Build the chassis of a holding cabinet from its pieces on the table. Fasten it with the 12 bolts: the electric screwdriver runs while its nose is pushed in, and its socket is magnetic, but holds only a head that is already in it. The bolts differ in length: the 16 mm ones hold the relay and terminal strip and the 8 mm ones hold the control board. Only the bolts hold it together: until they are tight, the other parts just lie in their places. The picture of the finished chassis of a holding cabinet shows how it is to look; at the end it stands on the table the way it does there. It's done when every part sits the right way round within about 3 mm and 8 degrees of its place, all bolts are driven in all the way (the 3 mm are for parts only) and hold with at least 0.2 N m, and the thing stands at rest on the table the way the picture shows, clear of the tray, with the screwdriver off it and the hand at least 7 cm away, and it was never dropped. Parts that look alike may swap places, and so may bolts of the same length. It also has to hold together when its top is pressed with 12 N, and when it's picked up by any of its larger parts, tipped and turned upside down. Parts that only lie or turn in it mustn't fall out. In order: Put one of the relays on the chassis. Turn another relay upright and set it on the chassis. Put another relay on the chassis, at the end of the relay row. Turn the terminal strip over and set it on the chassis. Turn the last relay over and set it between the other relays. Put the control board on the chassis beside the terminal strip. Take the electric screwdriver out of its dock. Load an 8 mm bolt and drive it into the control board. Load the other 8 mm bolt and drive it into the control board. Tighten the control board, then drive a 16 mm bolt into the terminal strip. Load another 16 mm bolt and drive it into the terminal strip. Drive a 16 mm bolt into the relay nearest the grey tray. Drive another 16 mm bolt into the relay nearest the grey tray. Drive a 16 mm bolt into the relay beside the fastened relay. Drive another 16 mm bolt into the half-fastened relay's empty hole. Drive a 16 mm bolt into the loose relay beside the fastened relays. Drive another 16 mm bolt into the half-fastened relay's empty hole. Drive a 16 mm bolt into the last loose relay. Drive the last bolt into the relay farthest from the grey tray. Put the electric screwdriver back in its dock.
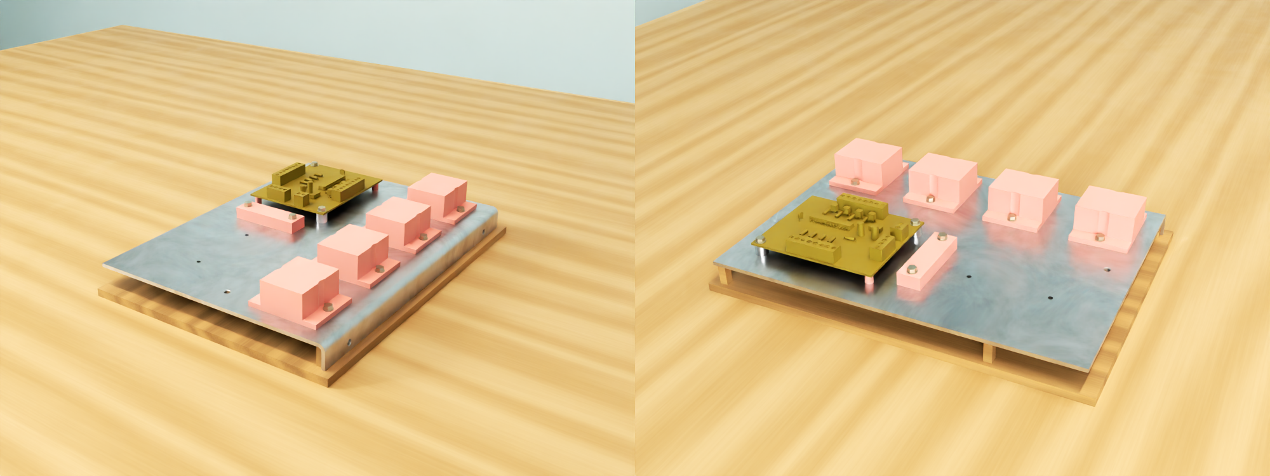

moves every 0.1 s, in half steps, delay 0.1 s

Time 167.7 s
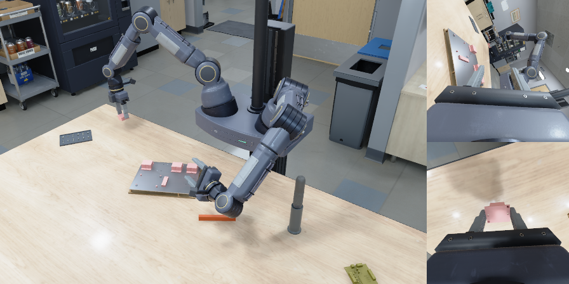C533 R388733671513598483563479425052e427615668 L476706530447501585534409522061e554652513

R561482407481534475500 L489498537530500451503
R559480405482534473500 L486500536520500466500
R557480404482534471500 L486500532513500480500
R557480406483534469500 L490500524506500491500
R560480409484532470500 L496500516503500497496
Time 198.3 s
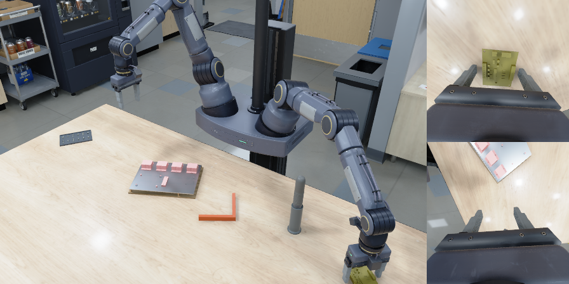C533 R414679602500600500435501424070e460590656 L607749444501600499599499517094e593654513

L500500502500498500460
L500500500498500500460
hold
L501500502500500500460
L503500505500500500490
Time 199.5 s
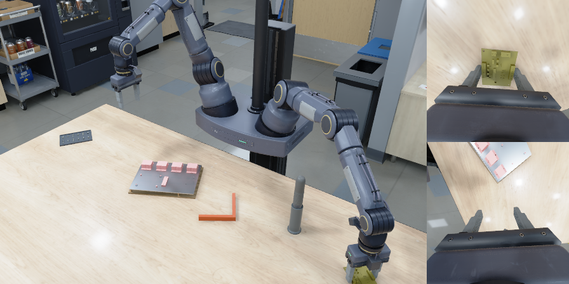C533 R414679602500600500435501424070e460590656 L606749444501600498599499517071e593654513

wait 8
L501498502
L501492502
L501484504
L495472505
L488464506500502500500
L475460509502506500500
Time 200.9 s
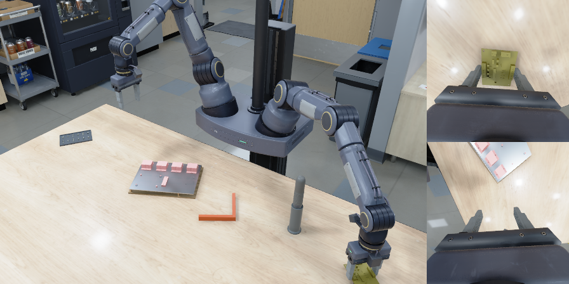C533 R414679602500600500435501424070e460590656 L606745445501600498599499517071e593651514

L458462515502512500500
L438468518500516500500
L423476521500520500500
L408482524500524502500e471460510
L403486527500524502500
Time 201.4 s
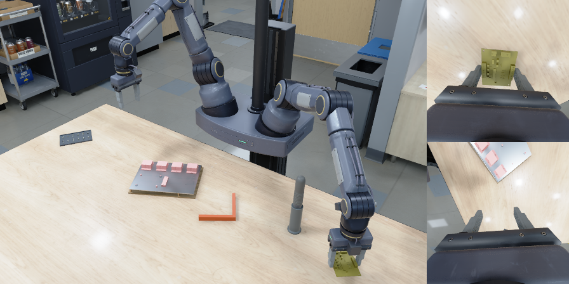C533 R414679602500600501435501424070e460590656 L590738449501600499600499502071e588639516

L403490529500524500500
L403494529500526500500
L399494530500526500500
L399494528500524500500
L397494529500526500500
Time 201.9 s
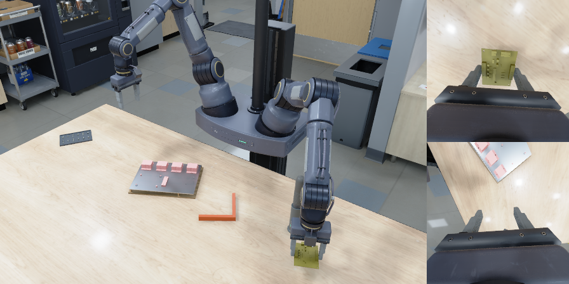C533 R414679602500600500435501424070e460590656 L562736456500600499598499478071e577631518

L397494529502526500500
L399494528502526500500
L397494527500526502500
L401494528500524502500
L399492530500526500500
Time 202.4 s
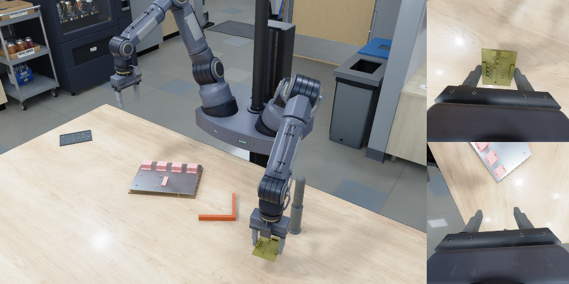C533 R414679602500600500435500424070e460590656 L534735463500600499589500455071e564629519

L399492528500526500500
L399492530500526500500
L404490533500524502500
L408490542500524502500
L422490545500524500500e462504512
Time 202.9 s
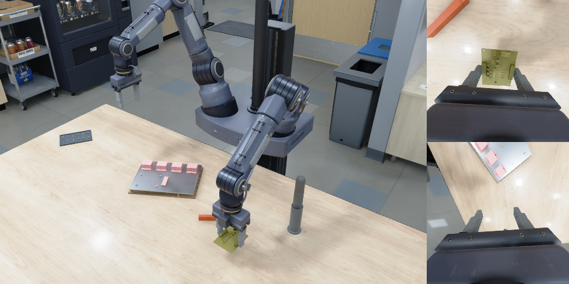C533 R414679602500600500435501424070e460590657 L506733471499600499576500435071e550631521

L428492553500524500500
L436494565500524502500
L442494573500524500500
L442492581500526500500
L440494582500526500500
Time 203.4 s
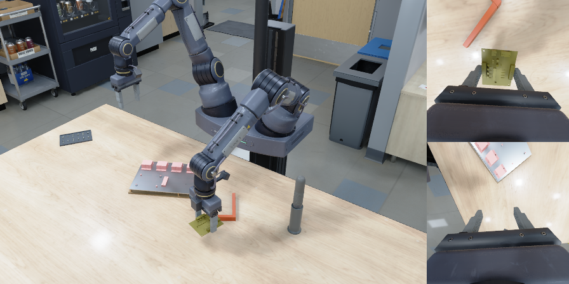C533 R414679602500600500435501424070e460590657 L486731488499600499559500419071e540629526

L436494582500526500500
L437494578502526500500
L438492580502526500500
L440492581500524500500
L438492582500526502500
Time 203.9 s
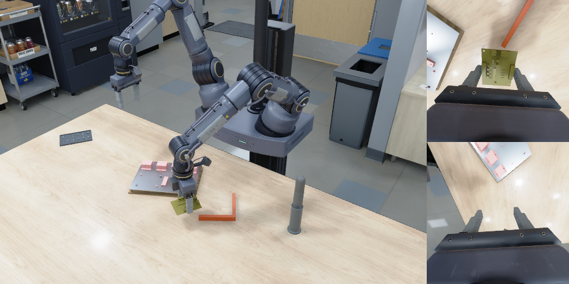C533 R414679602500600500435501424070e460590657 L468730511499600500537500407071e530626534

L436494582500526502500
L438496582500526500500
L440496582500526500500
L441496585500526500500
L437496584500526502500
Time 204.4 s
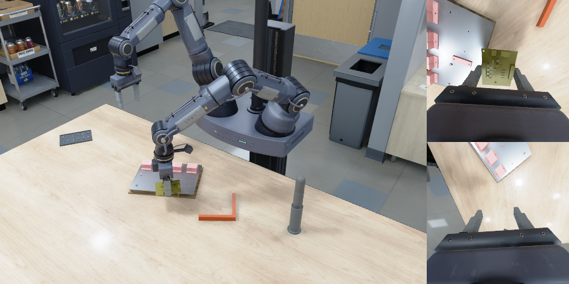C533 R414680602500600500435501424070e460590657 L451729533499600500513500401071e518627543

L438496580500524502500e457526533
L441496577500524500500
L450502566500520500500
L458510558500518502500
L470516542501512502500
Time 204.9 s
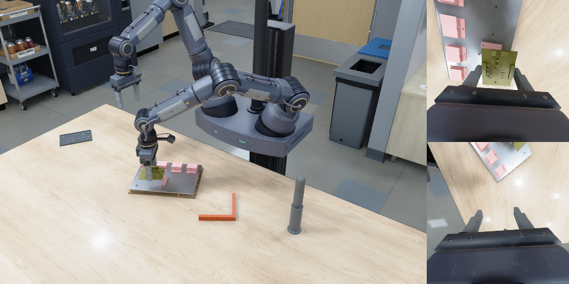C533 R414680602500600500435501424070e460590657 L434729554499600500491500400071e506634554

L482518526502508500500
L493516513
L499512504
L502506500
hold
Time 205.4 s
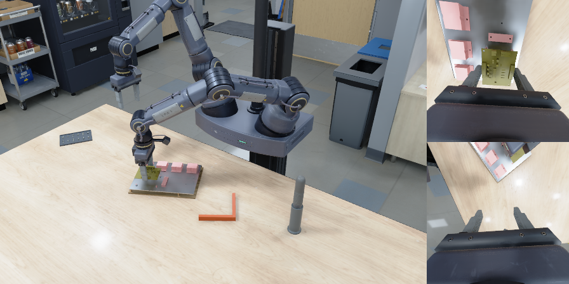C533 R414680602500600500435500424070e460590657 L430734559499600501486501401071e501639558

hold
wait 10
L502502500498500500500
L502508500496500501500
L500518500
L500526500498500501500
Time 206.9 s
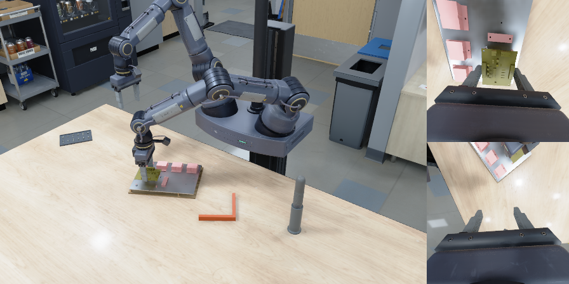C533 R414680602500600500435501424070e460590657 L430735559499600499486499401071e501640558

L500528498
L500526500
L500516500
L501506502
hold
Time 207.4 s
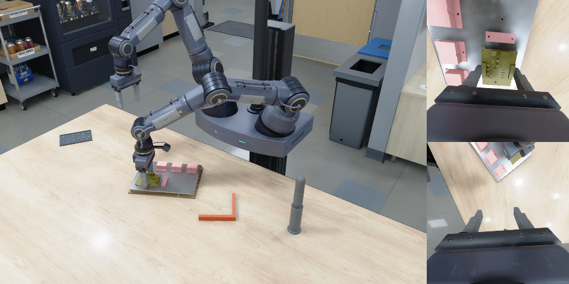C533 R414680602500600500435501424070e460590657 L429742559498600498486498401071e499644559

hold
L504498501
hold
hold
hold
hold
hold
hold
hold
hold
hold
L504498501
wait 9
L502500500498500500514
L502500500498500500510
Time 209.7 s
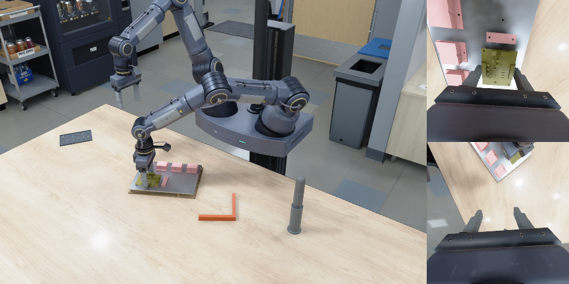C533 R414680602500600500435501424070e460590657 L430742559498600498486498401071e499644559

hold
hold
hold
hold
hold
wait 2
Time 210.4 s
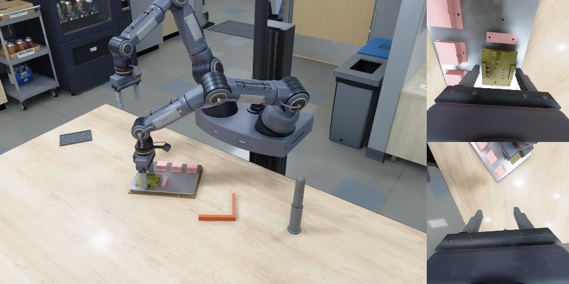C533 R414680602500600500435501424070e460590657 L430742559499600497486497401081e499644559

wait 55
L504492501
L504486501
L504476499
L507466497
L518454494
